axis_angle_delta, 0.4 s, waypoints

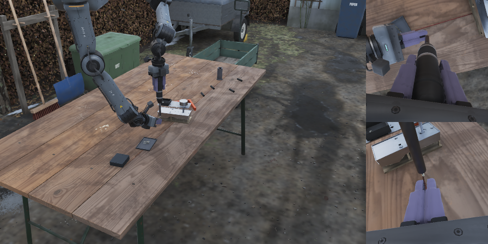R 323 -12 94, 51 73 -46, 82 -57 0, 4. L 331 -1 284, 0 0 -100, 80 60 0, 33. Base. Camera 484 -1617 975, -2 88 -48, 100 2 0

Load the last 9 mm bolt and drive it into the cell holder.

right position: -0.2 -0.3 0.2; rotation: -0.06 -1.00 0.00 0.5; gripper: 1.3
left position: 0.0 0.0 0.2; gripper: 0.0
base: 0.0 0.0 0.0
